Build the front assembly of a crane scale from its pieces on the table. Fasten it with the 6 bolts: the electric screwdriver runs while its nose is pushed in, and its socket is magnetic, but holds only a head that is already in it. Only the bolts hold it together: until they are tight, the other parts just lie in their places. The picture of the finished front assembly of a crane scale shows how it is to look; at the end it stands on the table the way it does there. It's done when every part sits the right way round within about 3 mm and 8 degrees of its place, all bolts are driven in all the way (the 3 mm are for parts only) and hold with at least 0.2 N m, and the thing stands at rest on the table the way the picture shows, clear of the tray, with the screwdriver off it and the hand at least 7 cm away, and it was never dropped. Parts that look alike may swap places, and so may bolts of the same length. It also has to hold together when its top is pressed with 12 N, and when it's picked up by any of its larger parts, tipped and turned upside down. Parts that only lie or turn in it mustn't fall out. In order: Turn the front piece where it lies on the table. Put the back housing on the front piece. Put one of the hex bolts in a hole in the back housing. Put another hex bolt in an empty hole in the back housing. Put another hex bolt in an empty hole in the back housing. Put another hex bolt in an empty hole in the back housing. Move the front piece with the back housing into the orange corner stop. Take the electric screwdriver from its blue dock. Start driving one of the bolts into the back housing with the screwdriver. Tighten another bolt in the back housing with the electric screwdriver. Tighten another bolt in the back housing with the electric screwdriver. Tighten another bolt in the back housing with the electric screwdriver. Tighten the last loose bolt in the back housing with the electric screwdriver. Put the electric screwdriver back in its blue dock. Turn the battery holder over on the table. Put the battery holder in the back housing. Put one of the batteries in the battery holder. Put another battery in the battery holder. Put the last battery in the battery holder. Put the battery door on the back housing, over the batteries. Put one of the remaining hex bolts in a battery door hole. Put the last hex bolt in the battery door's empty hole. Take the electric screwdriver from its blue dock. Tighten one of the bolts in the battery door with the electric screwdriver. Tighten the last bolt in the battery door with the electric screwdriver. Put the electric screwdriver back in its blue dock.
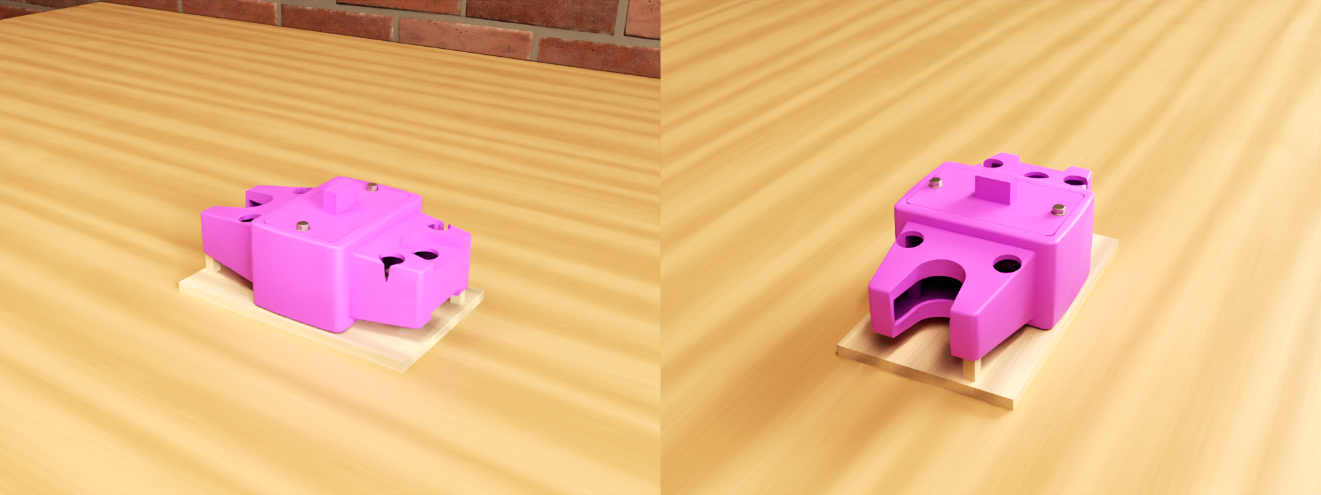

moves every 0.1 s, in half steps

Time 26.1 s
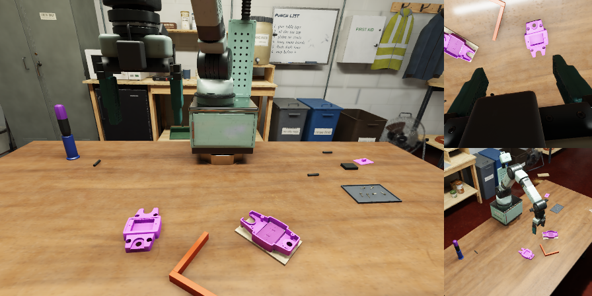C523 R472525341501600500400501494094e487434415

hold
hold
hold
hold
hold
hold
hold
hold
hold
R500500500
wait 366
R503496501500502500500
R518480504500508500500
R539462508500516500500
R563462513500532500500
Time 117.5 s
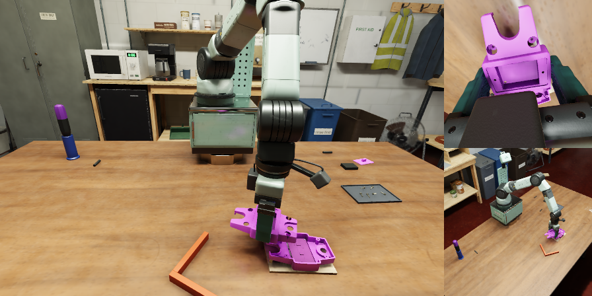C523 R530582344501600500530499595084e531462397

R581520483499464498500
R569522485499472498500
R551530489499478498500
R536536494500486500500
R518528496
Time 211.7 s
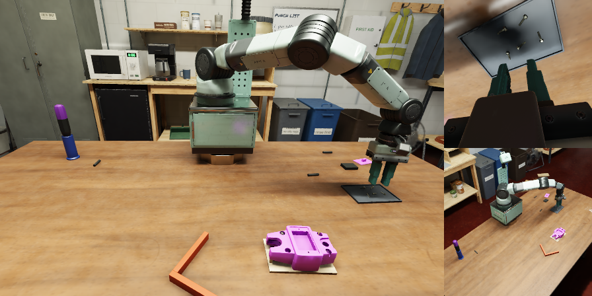C523 R630589399498600491599500485026e562492406

R553538512515456499500
R534538508508472499500
R520532504504484499500
R509518501502492499500
hold
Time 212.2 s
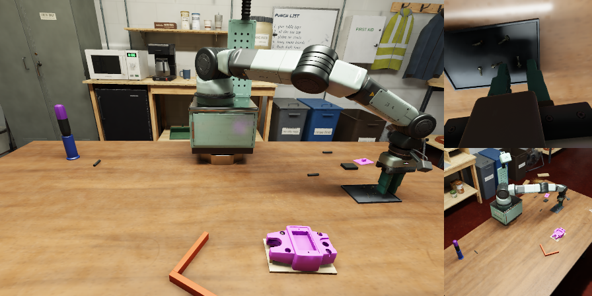C523 R641598401500600501599500516026e567507410

R500500500
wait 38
R500500500500500500485
R501502497
R502502493
R503504491
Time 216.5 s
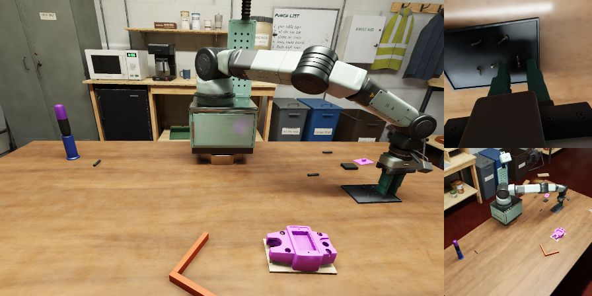C523 R641599400500600501599500515026e567507410

R503504491500502500500
R503504491
R503502491
R503504495
R501508497
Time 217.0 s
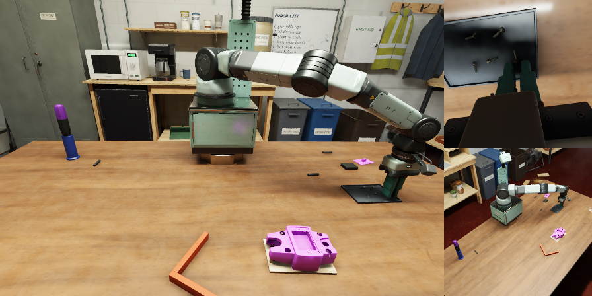C523 R642599398500600501599500514011e568509411

R499508498
R499506498
R500506500
R501506502
R501504502
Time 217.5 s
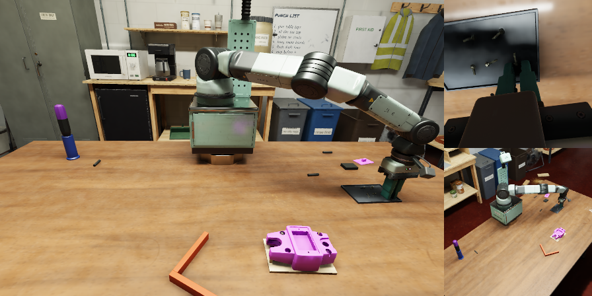C523 R642601398500600501599500515011e568511411

R502504499
hold
R500500500
hold
hold
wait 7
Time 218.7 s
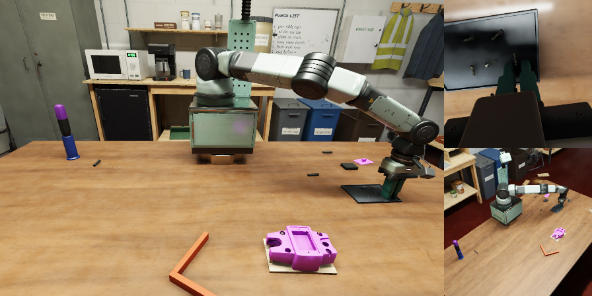C523 R642602398500600501599500515011e569511411

R500500500500502500489
hold
hold
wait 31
R489482497499504498500
R473460494497510499500
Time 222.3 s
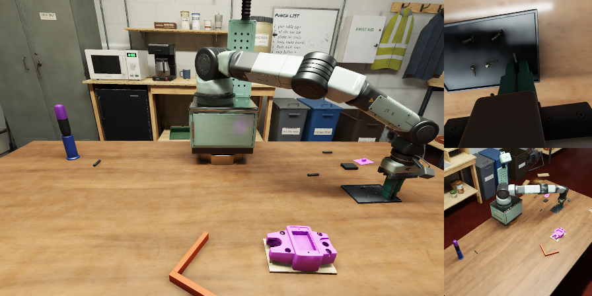C523 R641601398500600500599500513006e568509410

R449446486490530501500
R427452482484554501500
R418462477480568503500
R417470473479574507500
R420476476480574511500e487446506
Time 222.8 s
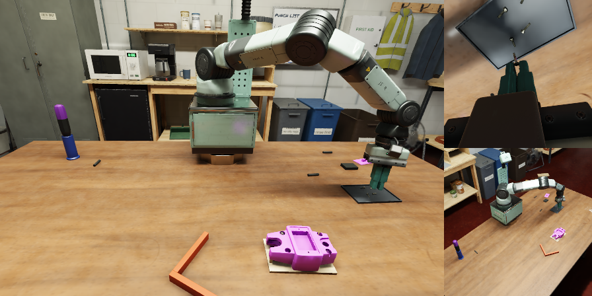C523 R623589393495599486594500466006e559486405

R422480482481574513500
R423484484482574515500
R428486486484572516500
R430488486487572517500
R430490486490574520500
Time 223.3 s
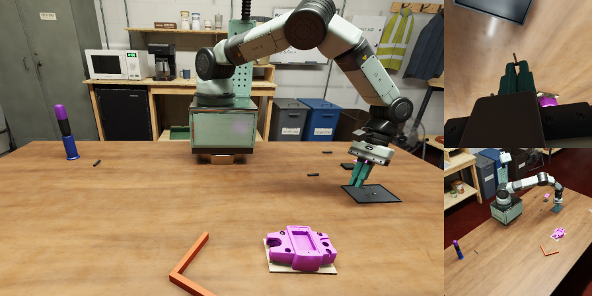C523 R603585388471594482552500415006e558478407

R436490486492572522500
R439488487495574523500
R443490487497572522500e490530478
R443492487501572523500
R441492486504574524500
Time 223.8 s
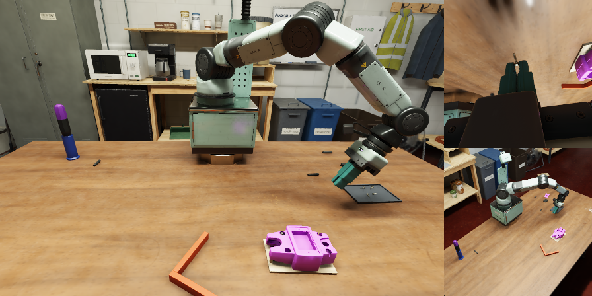C523 R587582385448585507488501401006e556484403

R441490488508574523500
R445492487511572520500
R450492483513572519500
R454494482515572518500
R458492482516572516500
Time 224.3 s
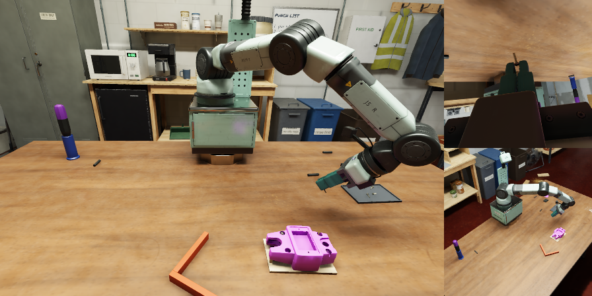C523 R575580381450574546433501425006e547494393

R459492480517572513500
R462492475520572510500
R463494470522574508500
R465494470523574505500
R466492467522572501500
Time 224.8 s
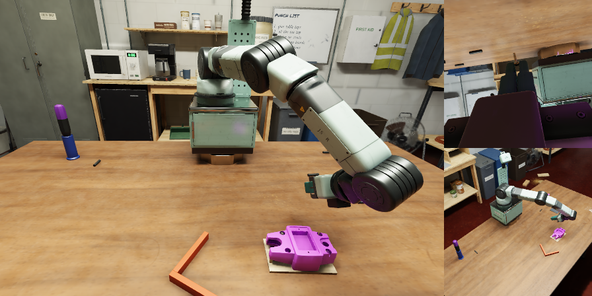C523 R564578374492557582401500490006e528503383

R468494462522570497500
R470494455521572495500e394522479
R468498449521572493500
R469498445520574491500
R472498442519574487500
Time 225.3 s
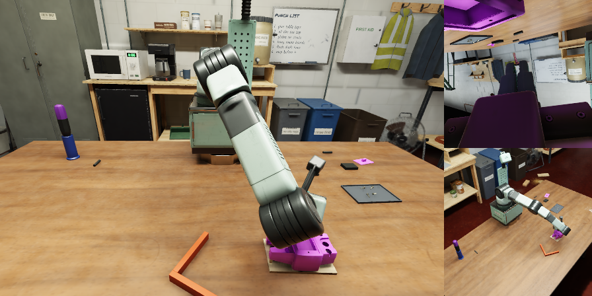C523 R556577363543541581412501547006e501508378

R469500432516574484500
R464504425513574483500
R463508422511570482500
R461510420509566482500
R466518429508556485500
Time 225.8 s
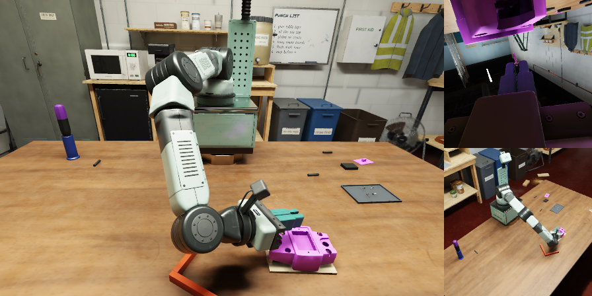C523 R546577342592520535464500593006e475513381

R478526448503540489500
R488530470500522494500
R494524489499508498500
R500520500500502500500
R501520502
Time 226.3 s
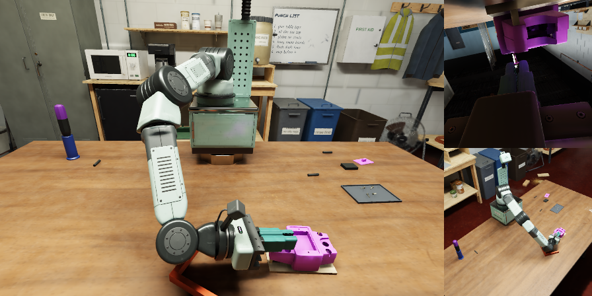C523 R543584334598514517483500599006e471520383

R501516502
R500510500
hold
hold
hold
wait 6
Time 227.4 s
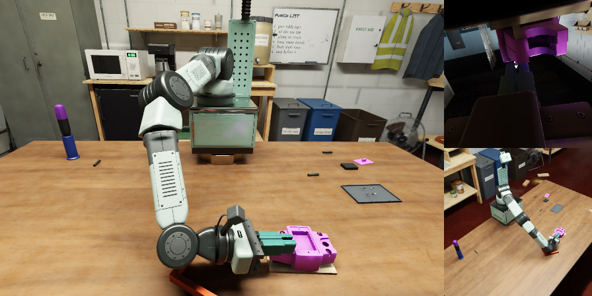C523 R543586334598514517483500599006e471523383

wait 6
R499502503
R496502501
R496504499
R497504499
R501504502
